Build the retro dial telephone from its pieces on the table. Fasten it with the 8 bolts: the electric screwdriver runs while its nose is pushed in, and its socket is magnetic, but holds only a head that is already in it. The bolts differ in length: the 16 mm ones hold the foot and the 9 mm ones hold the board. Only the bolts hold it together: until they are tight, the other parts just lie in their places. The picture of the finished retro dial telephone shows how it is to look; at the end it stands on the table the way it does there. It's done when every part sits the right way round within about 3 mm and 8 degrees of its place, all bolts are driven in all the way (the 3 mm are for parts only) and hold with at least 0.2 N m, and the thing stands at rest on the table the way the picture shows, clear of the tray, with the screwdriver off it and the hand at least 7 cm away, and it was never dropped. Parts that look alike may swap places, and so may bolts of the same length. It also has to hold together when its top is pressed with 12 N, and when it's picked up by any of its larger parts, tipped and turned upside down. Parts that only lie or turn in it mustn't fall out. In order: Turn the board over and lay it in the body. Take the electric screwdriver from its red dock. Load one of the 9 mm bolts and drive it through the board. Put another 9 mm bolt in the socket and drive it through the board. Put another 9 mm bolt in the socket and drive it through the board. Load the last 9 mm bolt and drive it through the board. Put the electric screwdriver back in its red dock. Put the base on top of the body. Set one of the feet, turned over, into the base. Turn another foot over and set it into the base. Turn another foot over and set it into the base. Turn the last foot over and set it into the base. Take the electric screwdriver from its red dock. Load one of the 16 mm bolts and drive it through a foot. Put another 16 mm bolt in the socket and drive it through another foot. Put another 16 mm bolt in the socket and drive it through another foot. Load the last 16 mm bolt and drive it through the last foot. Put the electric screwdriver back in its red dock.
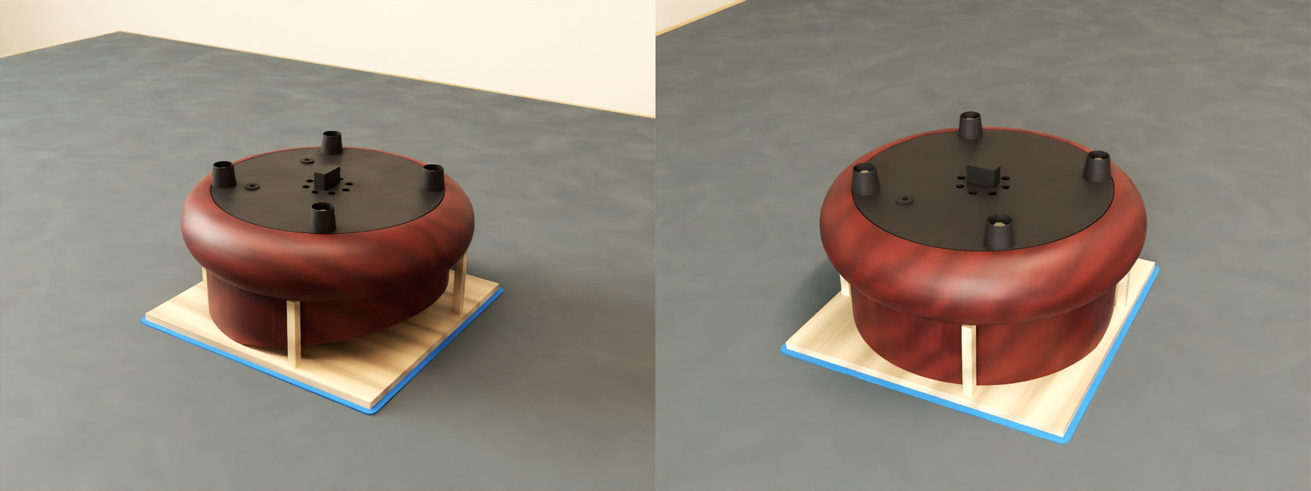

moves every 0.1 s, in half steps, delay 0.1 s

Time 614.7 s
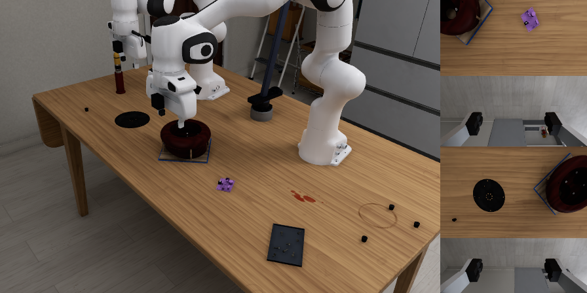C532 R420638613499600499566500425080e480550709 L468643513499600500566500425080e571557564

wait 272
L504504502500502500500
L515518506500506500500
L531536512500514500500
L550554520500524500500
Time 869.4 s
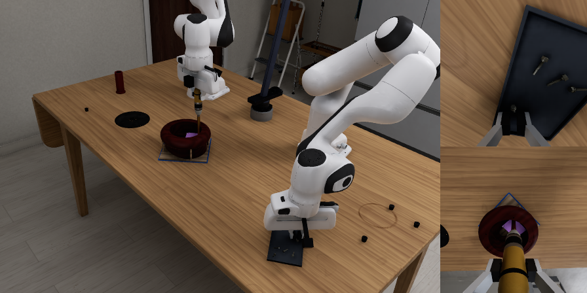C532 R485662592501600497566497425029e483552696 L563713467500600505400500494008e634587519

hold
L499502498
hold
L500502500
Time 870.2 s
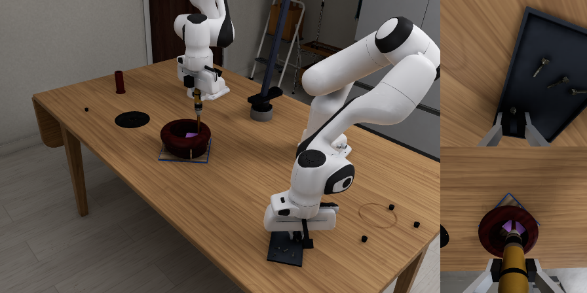C532 R485662593501600497566497425029e483552696 L563714466500600505400500494008e634588519

hold
hold
hold
hold
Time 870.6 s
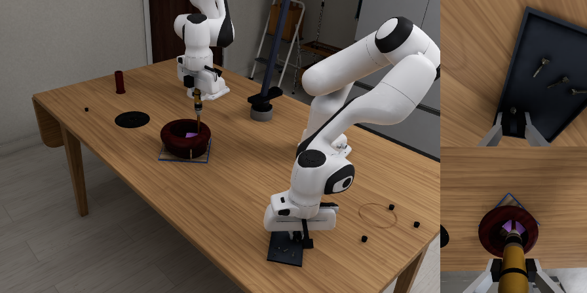C532 R485662593501600497566497425029e483552696 L563714466500600505400500494008e634588519

R497510502 L500500500500500500492
hold
hold
hold
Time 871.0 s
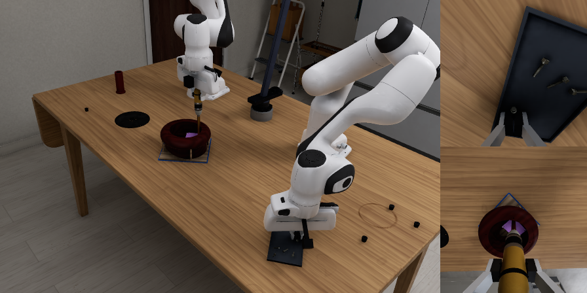C532 R485662592501600498566497425029e483552696 L563714466500600505400500494002e634588519

hold
hold
hold
R500510503
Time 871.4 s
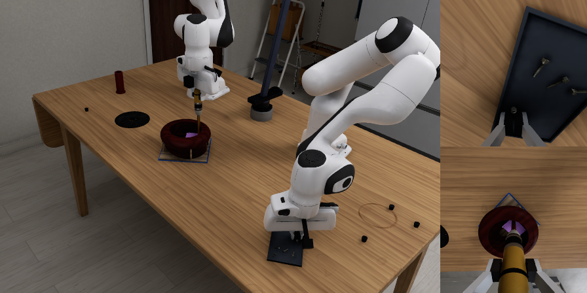C532 R485662592501600497566497425029e483552696 L563714466500600505400500494002e634588519

hold
hold
hold
hold
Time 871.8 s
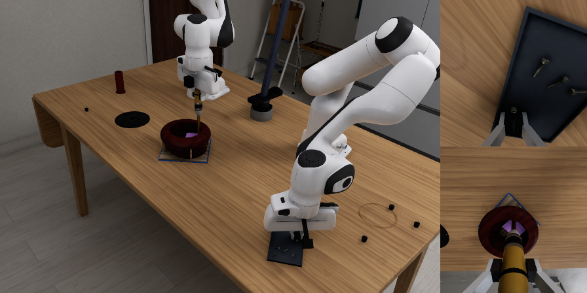C532 R485662592501600498566498425029e483552696 L563714466500600505400500494002e634588519

hold
hold
R498512504
hold
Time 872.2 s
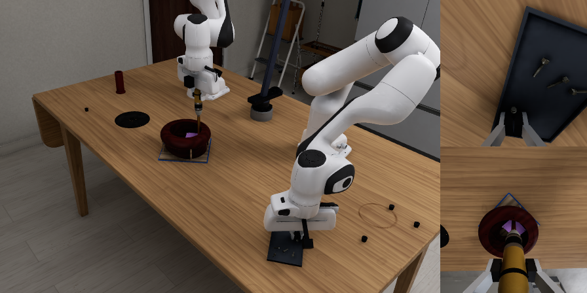C532 R485662592501600497566497425029e483552696 L563714466500600505400500494002e634588519

hold
hold
R497510502
hold
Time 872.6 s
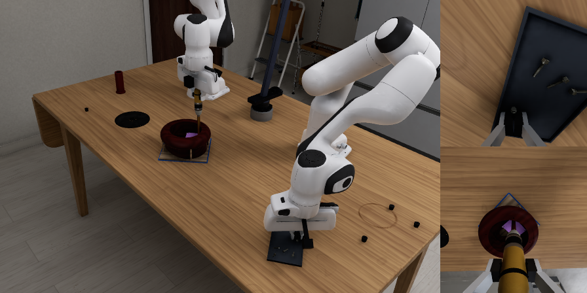C532 R485662593501600497566497425029e483552696 L563714466500600505400500494002e634588519

hold
R498512504
hold
hold
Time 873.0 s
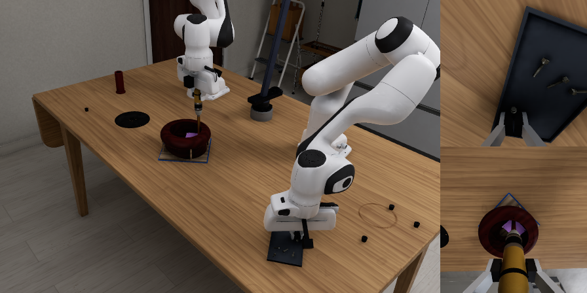C532 R485662592501600498566497425029e483552696 L563714466500600505400500494002e634588519

hold
hold
hold
hold
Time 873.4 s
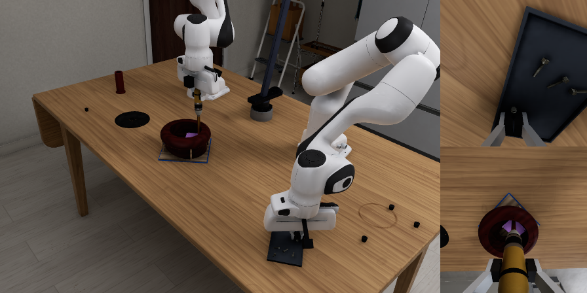C532 R485662592501600498566497425029e483552696 L563714466500600505400500494002e634588519

R498510504
hold
hold
hold
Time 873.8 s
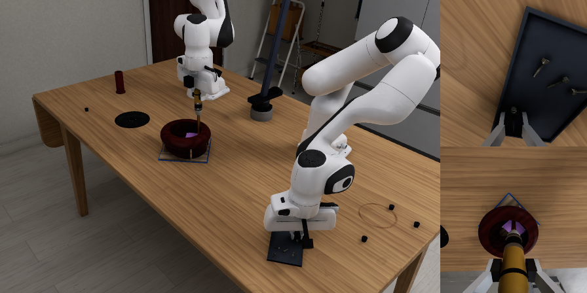C532 R485662593501600497566497425029e483552696 L563714466500600505400500494002e634588519

hold
R500510503504500505500
hold
hold
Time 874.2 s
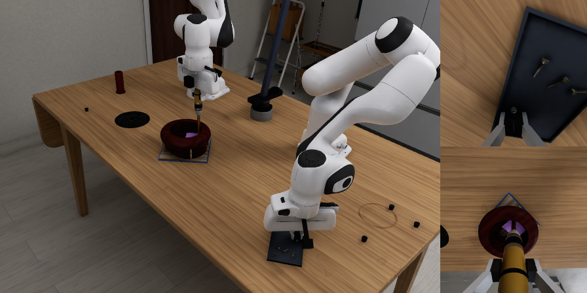C532 R485662592501600498566498425029e483552696 L563714466500600505400500494002e634588519

hold
hold
hold
hold
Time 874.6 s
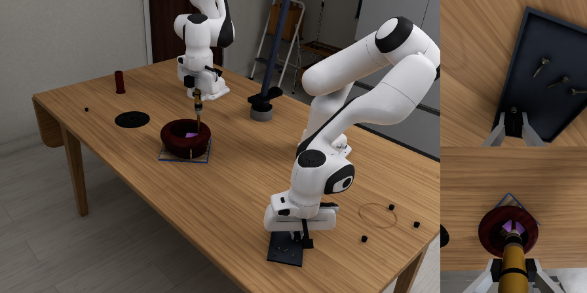C532 R485662593501600497566497425029e483552696 L563714466500600505400500494002e634588519

R497510502
hold
hold
hold
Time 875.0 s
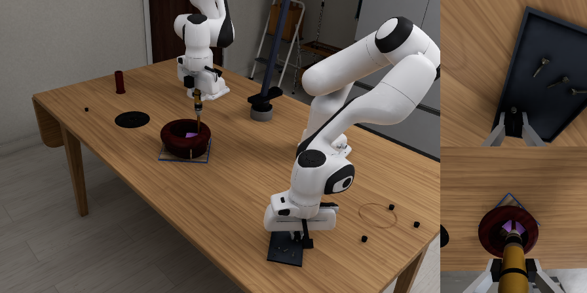C532 R485662592501600498566498425029e483552696 L563714466500600505400500494002e634588519

hold
hold
hold
hold
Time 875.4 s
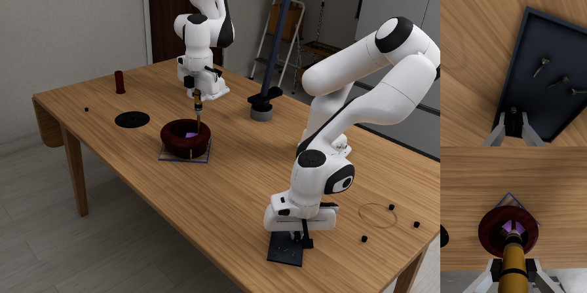C532 R485662592501600498566498425030e483552696 L563714466500600505400500494002e634588519

hold
hold
hold
hold
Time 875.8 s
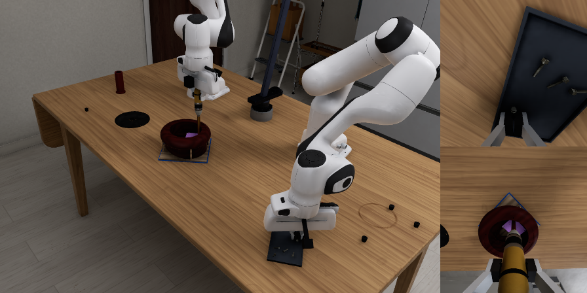C532 R485662592501600498566498425030e483552696 L563714466500600505400500494002e634588519

R498508504
R498508504
hold
hold
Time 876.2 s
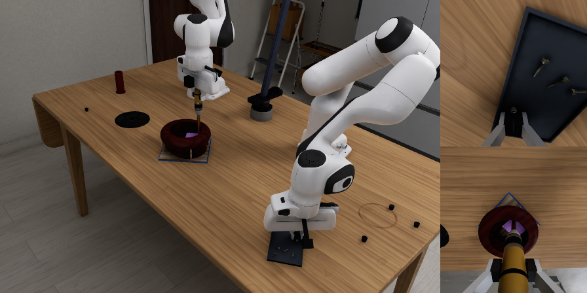C532 R485662592501600497566497425030e483552696 L563714466500600505400500494002e634588519

hold
hold
hold
hold
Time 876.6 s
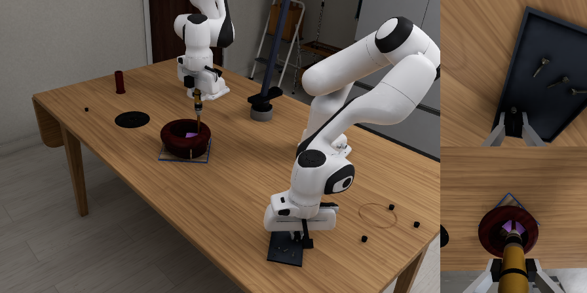C532 R485662592501600497566497425030e483552696 L563714466500600505400500494002e634588519

hold
hold
hold
hold
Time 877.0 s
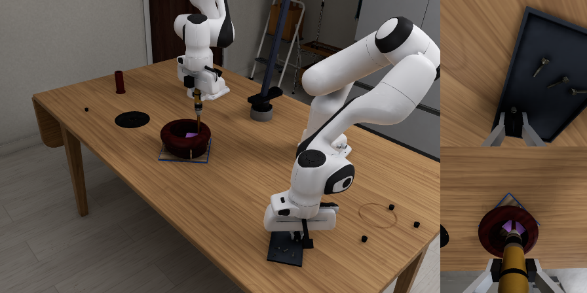C532 R485662592501600497566497425030e483552696 L563714466500600505400500494002e634588519

R497506502
R498500504
R497496502
R498494504
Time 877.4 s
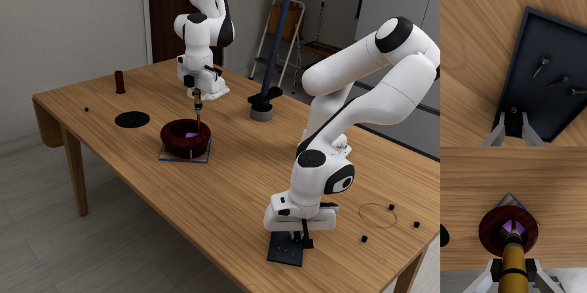C532 R485661593501600497566497425030e483552696 L563714466500600505400500494002e634588519

R497492502
R498486501
R498486501
hold
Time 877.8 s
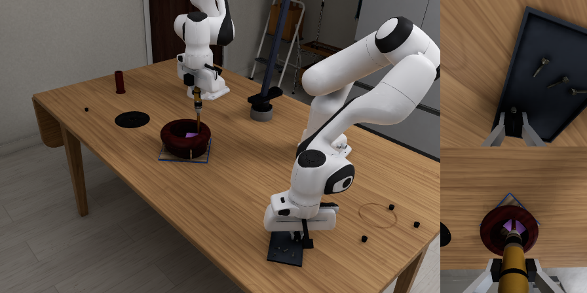C532 R485660593500600498566499425030e484551697 L563714466500600505400500494002e634588519

hold
hold
hold
hold
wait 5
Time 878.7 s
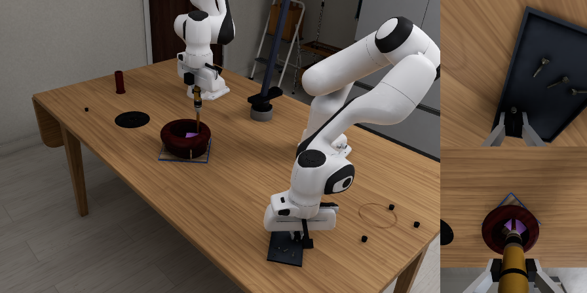C532 R485659593499600499566500425030e484551697 L563714466500600505400500494002e634588519

hold
hold
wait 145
R499494498
R498486497
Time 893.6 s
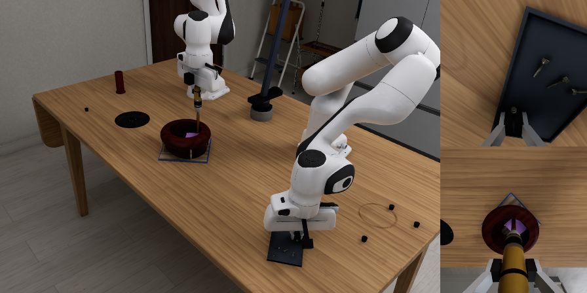C532 R485659593499600499566500425030e484551697 L563714466500600505400500494002e634588519

R487484490
R476488481
R463494470
R458496464
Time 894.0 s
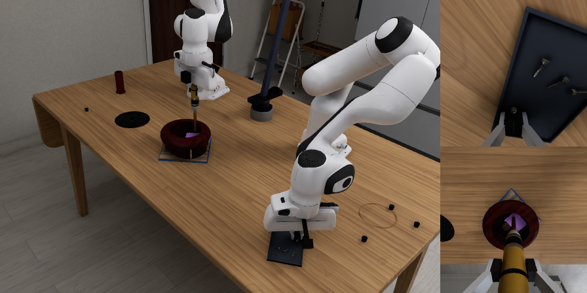C532 R481657590499600499566500425030e483551697 L563714466500600505400500494002e634588519

R454496462
R454496462
R456498465
R462498469
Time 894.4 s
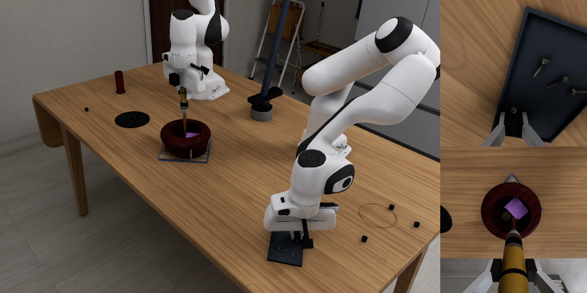C532 R471656582499600499566500425030e480553690 L563714466500600505400500494002e633588519

R473496478
R487496490
hold
R500500500
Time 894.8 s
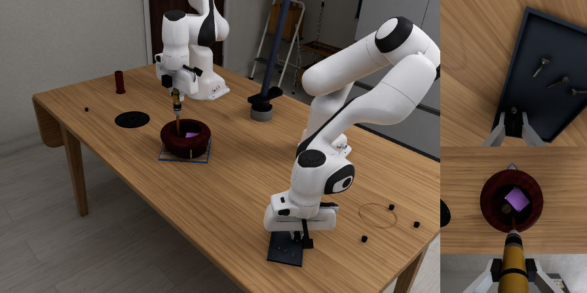C532 R467656579499600499566500425030e478555687 L563714466500600505400500494002e634588519

hold
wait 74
R505500504
R521502514
R535502524
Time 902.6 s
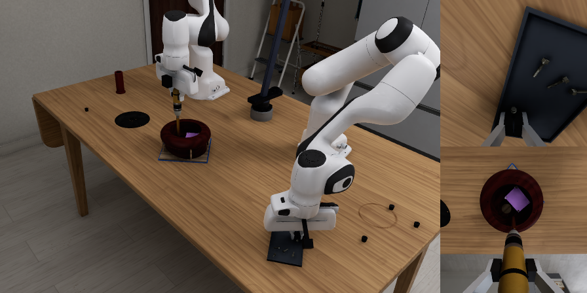C532 R467656579499600499566500425030e478555687 L563714466500600505400500494002e634588519

R543504530
R541504532
R542504533
R540502530
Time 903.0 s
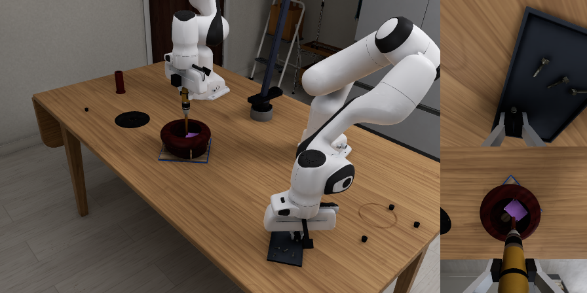C532 R475658585499600499566500425030e481553691 L563714466500600505400500494002e634588519

R539502528
R532504523
R522502516
R514502509
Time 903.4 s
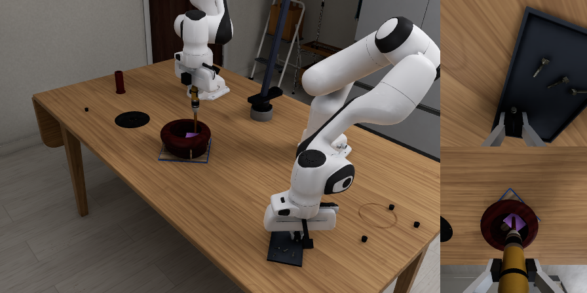C532 R483658590499600499566500425030e483552696 L563714466500600505400500494002e634588519

hold
hold
hold
hold
hold
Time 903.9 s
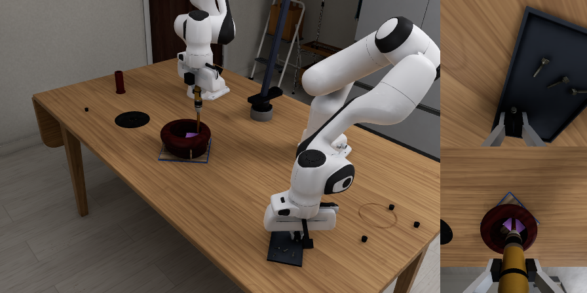C532 R485659592499600499566500425030e484552697 L563714466500600505400500494002e634588519

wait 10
R500500500
R501502502
R504504502
R504504502
R501504502
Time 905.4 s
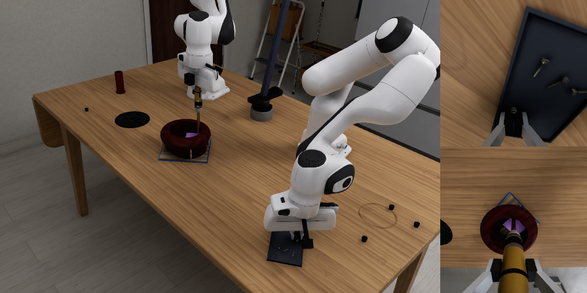C532 R485660592499600499566500425030e484552696 L563714466500600505400500494002e634588519

hold
hold
hold
hold
hold
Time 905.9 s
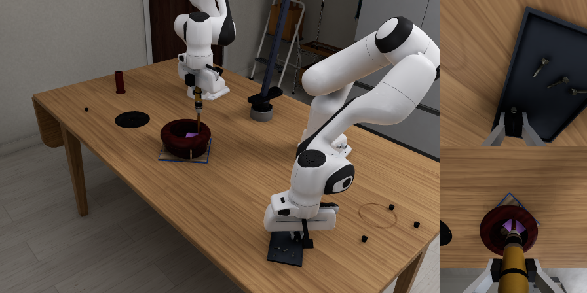C532 R485660592499600499566500425030e484552696 L563714466500600505400500494002e634588519

hold
hold
R500502500
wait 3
R502502499
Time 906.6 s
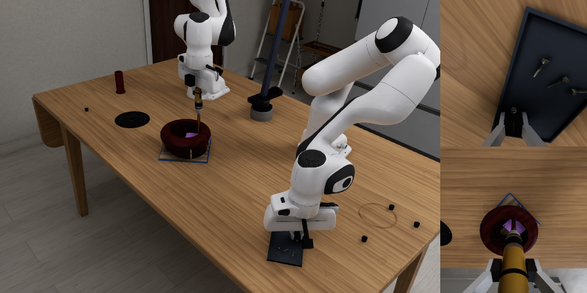C532 R485660592499600499566500425030e483552696 L563714466500600505400500494002e634588519

hold
hold
hold
hold
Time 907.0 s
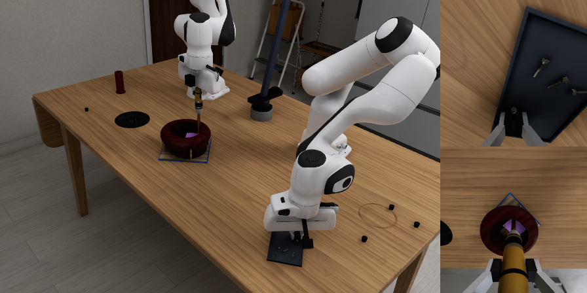C532 R486661592499600500566500425030e483552696 L563714466500600505400500494002e634588519

hold
hold
hold
R500500500
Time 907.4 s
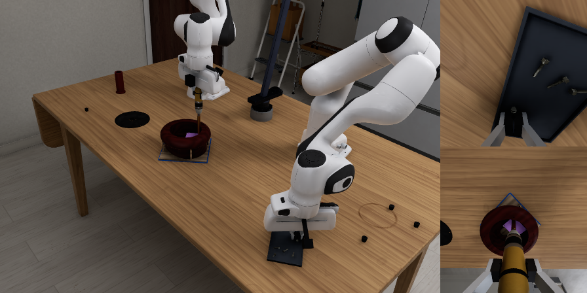C532 R486661592499600500566500425030e483552696 L563714466500600505400500494002e634588519

hold
hold
R500502500
hold
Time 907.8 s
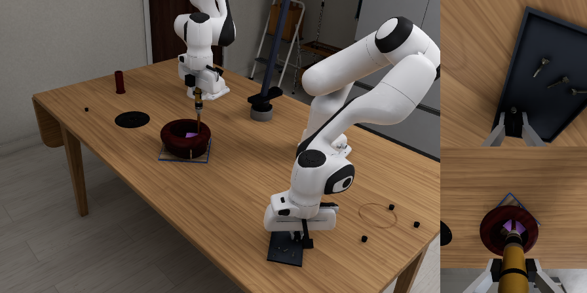C532 R486661592499600499566500425030e483552696 L563714466500600505400500494002e634588519

hold
hold
hold
hold
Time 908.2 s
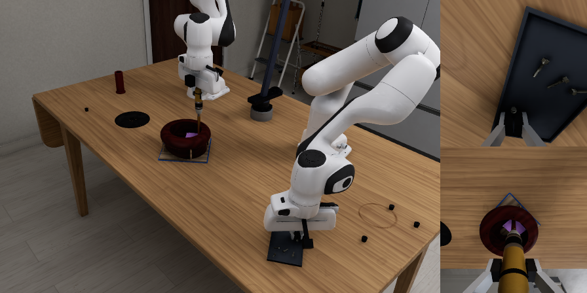C532 R486661592499600499566500425030e483552696 L563714466500600505400500494002e634588519

hold
hold
hold
hold
